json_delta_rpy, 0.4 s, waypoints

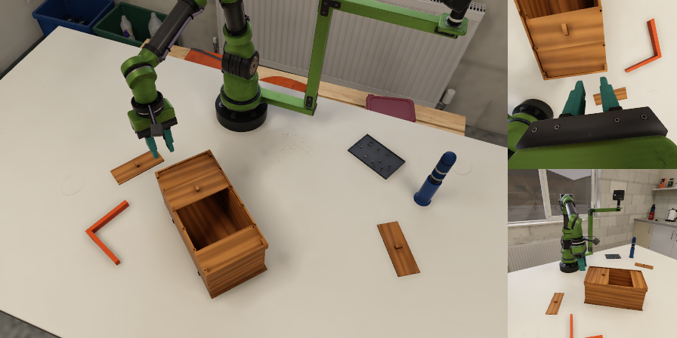R 367 -58 217, 10 10 -99, 79 -61 1, 30. Camera 871 370 1014, -54 -20 -82, -36 93 1

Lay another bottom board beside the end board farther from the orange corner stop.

{"arm": {"position": {"x": -33.6, "y": -96.6, "z": -38.1}, "rotation": {"roll": -3.0, "pitch": 2.5, "yaw": 2.3}}}
